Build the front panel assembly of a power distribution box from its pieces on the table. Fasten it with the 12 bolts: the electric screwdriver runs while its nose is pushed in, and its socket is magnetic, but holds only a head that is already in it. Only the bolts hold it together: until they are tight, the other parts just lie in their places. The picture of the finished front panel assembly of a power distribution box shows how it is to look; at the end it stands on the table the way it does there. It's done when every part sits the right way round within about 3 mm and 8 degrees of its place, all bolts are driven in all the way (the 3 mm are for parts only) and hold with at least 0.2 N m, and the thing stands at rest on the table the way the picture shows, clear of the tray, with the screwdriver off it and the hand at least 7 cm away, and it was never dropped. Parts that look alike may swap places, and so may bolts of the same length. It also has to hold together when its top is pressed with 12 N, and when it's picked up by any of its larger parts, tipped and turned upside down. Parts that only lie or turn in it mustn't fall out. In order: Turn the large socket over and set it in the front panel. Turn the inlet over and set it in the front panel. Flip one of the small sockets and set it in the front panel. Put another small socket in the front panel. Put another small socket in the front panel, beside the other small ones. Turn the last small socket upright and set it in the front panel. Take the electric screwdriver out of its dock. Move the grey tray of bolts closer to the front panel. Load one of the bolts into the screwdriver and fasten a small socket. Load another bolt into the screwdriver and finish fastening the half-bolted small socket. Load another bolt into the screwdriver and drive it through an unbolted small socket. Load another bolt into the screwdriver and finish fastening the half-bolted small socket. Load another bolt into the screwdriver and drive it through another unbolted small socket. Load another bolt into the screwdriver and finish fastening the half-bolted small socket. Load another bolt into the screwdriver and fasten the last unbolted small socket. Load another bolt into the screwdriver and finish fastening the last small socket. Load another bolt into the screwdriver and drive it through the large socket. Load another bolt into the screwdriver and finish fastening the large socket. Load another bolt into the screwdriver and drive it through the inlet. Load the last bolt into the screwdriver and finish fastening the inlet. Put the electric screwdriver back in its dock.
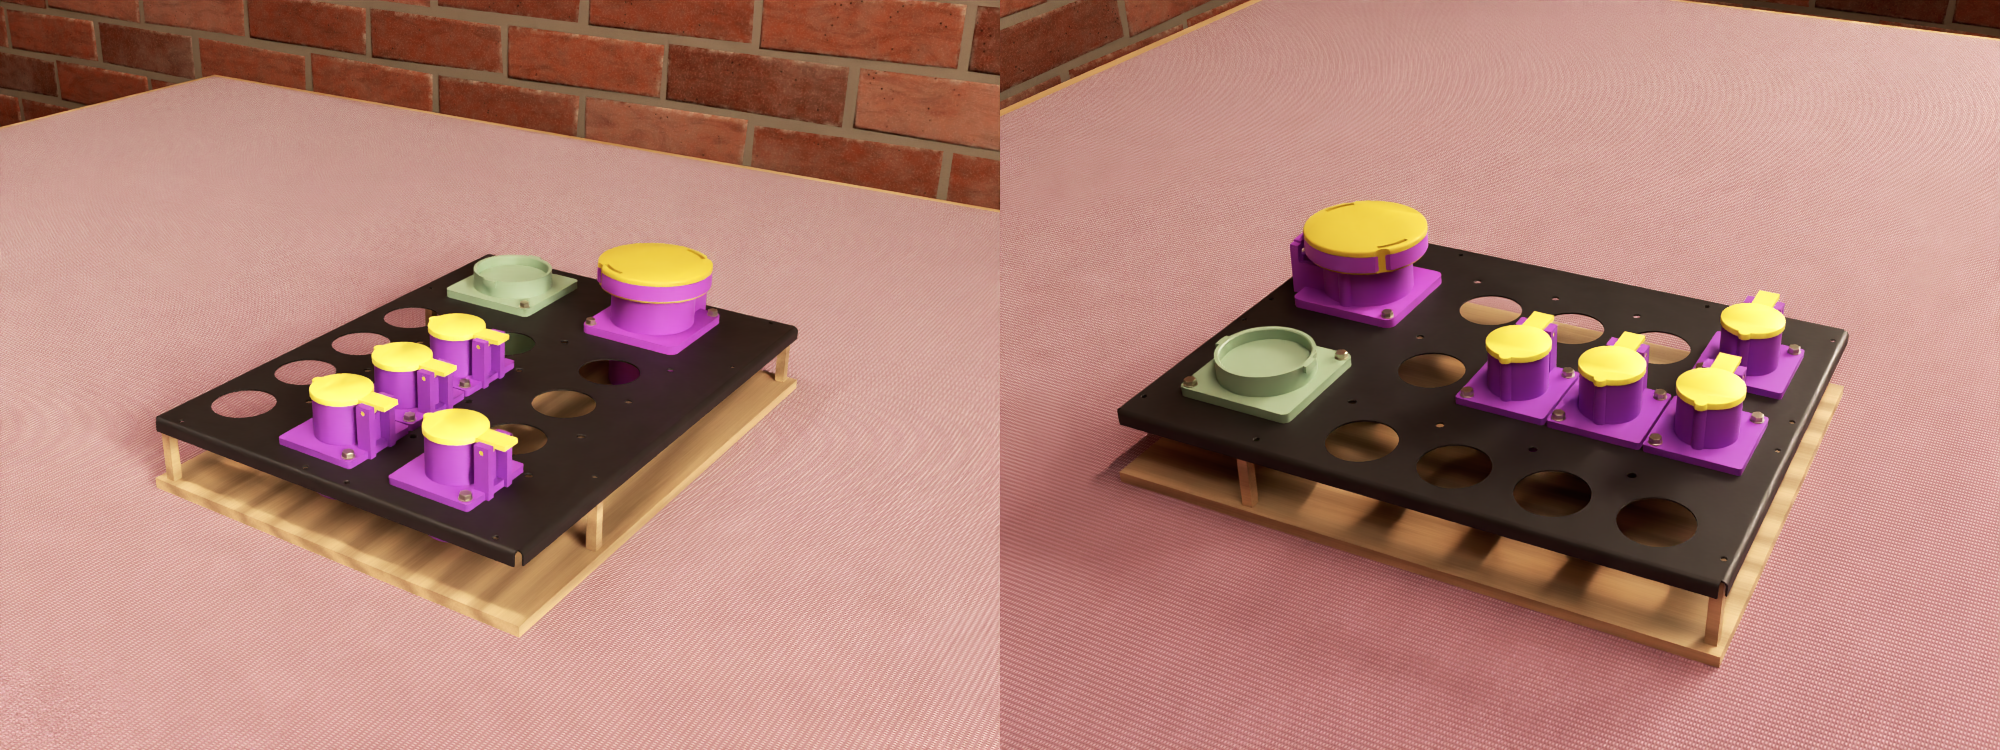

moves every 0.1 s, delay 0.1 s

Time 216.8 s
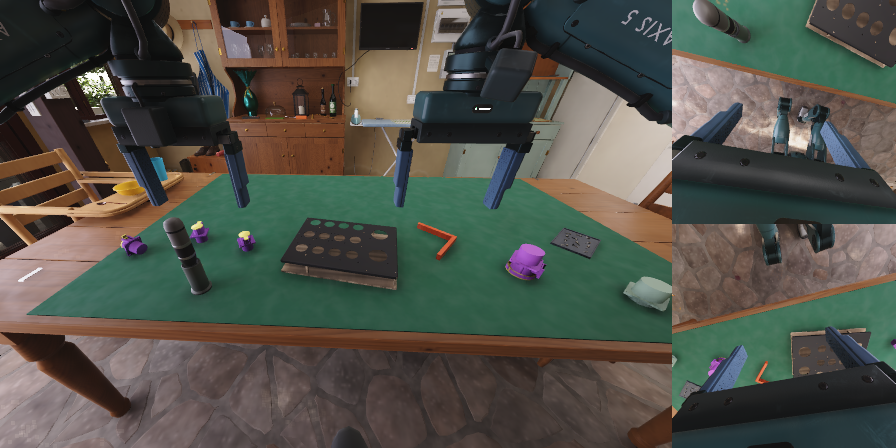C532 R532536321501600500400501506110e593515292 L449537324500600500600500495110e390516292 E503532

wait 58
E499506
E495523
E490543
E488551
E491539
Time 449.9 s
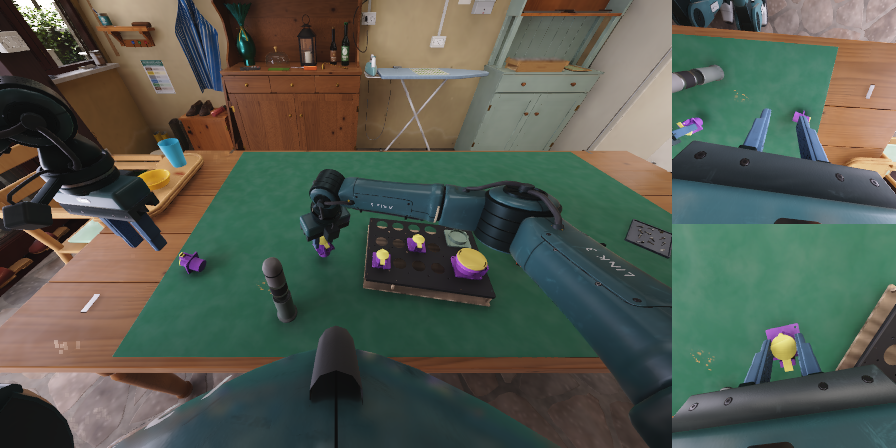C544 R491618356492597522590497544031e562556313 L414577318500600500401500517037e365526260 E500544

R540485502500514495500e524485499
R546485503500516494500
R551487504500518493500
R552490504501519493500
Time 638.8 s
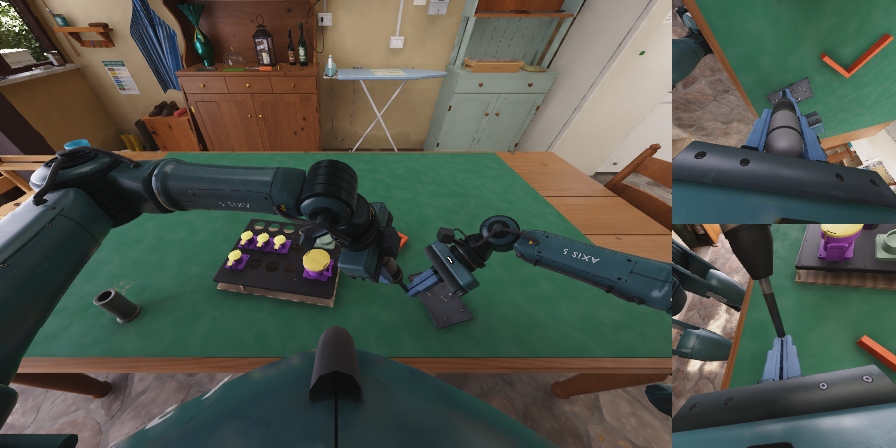C544 R537619318430569481475501597001e620562270 L521588312548586513531469590035e419544313 E500544

hold
hold
hold
hold
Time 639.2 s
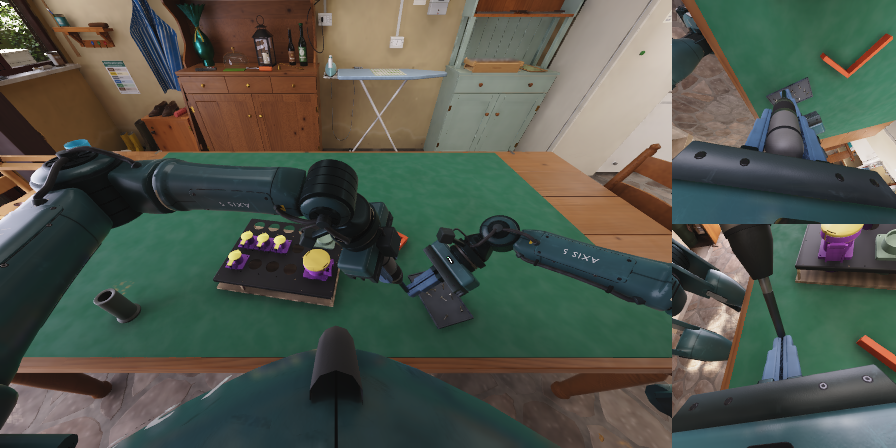C544 R537619318430569481475501597001e620562270 L521588312548586513531469590035e419544313 E500544

hold
hold
hold
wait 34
R501500500500500500514
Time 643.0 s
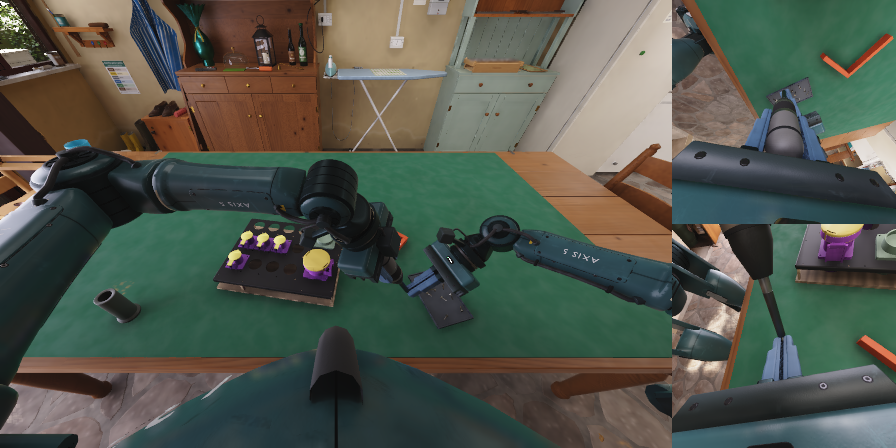C544 R537619318430569481475501597002e620562270 L521588312548586513531469590035e419544313 E500544

R500501500500500500507
hold
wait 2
R501499500
R502497500 L499498500
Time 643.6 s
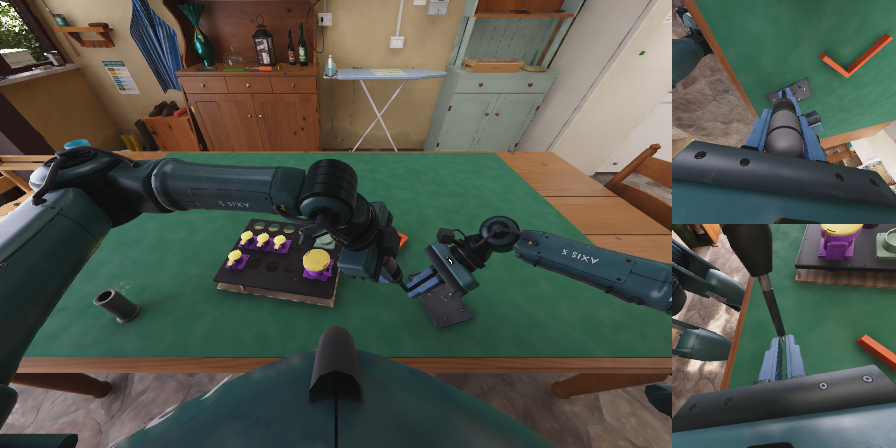C544 R537619318430569481475501597008e620562270 L521588312548586513531469590035e419544313 E500544

R505497501499501498500
R507498502498503495503 L499497499
R509500503497505491503 L496494500
R511502503496508488500 L492490501501501501500
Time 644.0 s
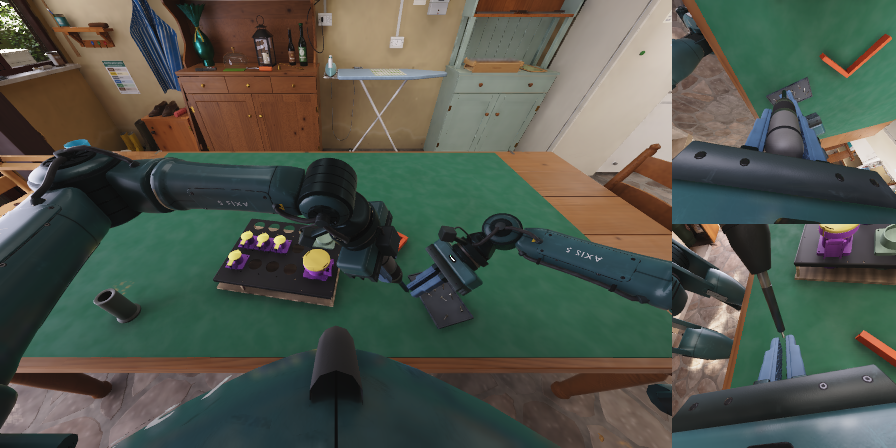C544 R540619318432571482478504597011e620560270 L521587312548586513531469590035e418543313 E500544

R512504504495511484497 L486487504502504503500
R514506504494514481500 L480485507502506504500
R514508504494515479500 L474484513502509506500
R514509504495517478500 L467483518503511508500
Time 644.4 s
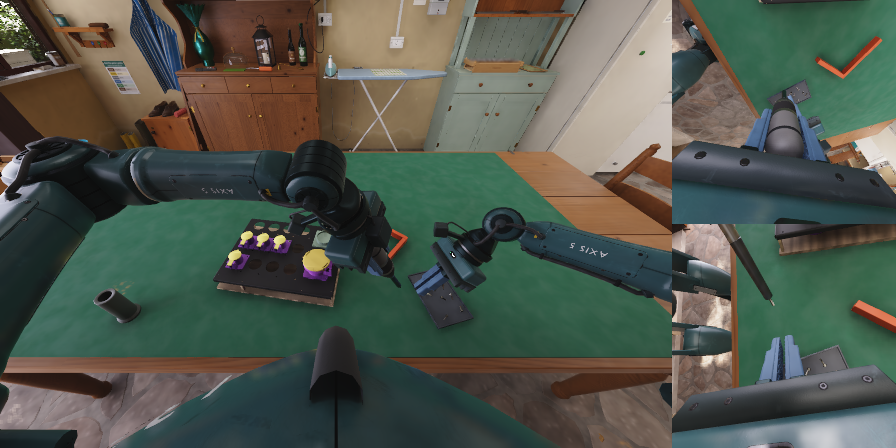C544 R545621320449585486497515599005e620557272 L514582314545588512538468587035e413539311 E500544

R514509505496518478500 L462485523504513510500
R514508505497519478500 L458488527504515511500
R514508505499519479500 L456492529504516511500
R514509505500519479500 L455495529503517511500
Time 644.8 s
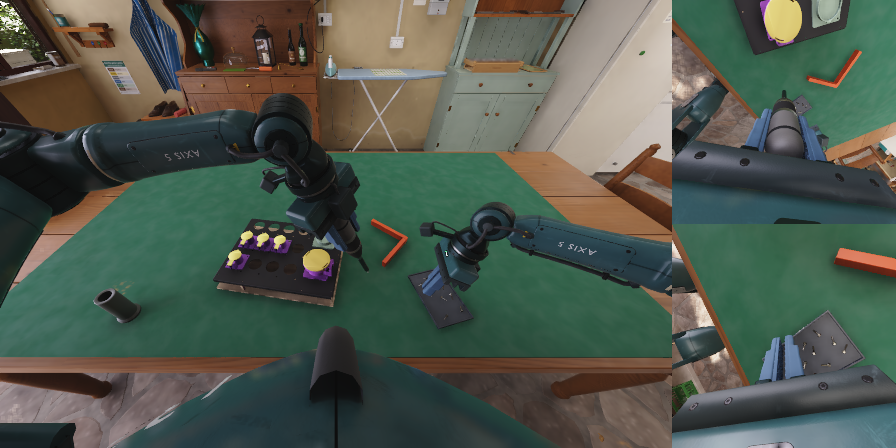C544 R552624322475596491528516595005e618556276 L498576324534594509560472575035e404535307 E500544

R513509504501518481500 L454497529503517511500
R512510503501515484500e493499512 L454500529502517511500
R509511502502511488500 L454502529501517511500
R506510502502508492500 L454503529501518511500
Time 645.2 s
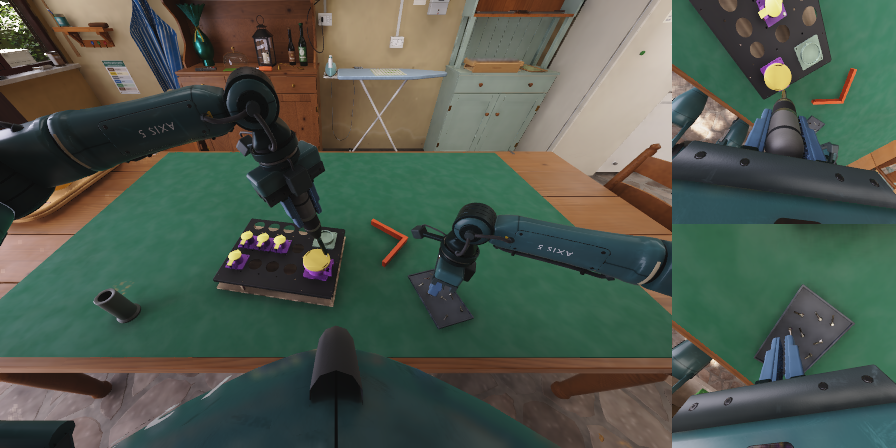C544 R557627323496600495550506586005e616556280 L481576335522597506578479560035e400534305 E500544

R503508500501505495500 L456505527501517510500
R501507500 L458509525500516509500
R500505500 L465512522499514508500
L471514519499511507500
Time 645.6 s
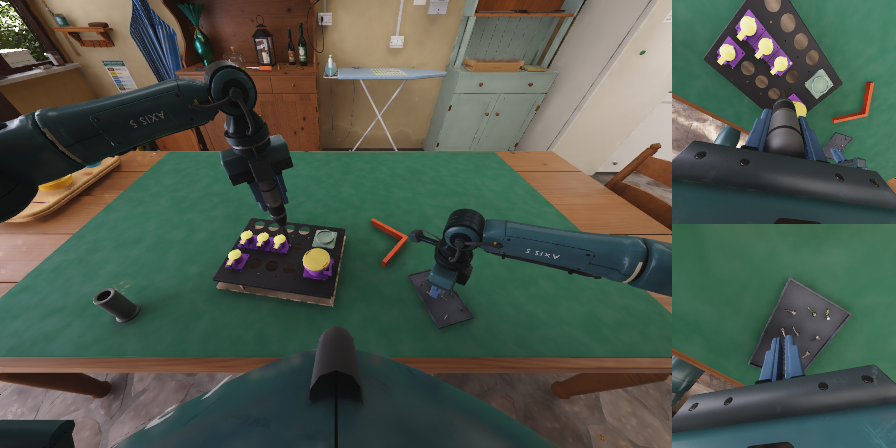C544 R558631324505600497557500582005e614557282 L460579348507600502593493536035e396535303 E500544

L480514513500508505500
L487514508500506503500
L494511504500503502500
L497511502
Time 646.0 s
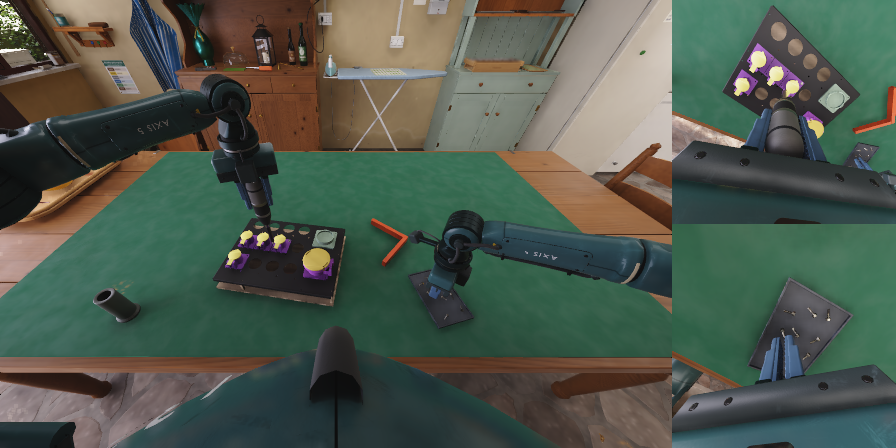C544 R558631324505600497557500582005e614557282 L452585353501600500597499526035e396537303 E500544

L500503501
hold
hold
hold
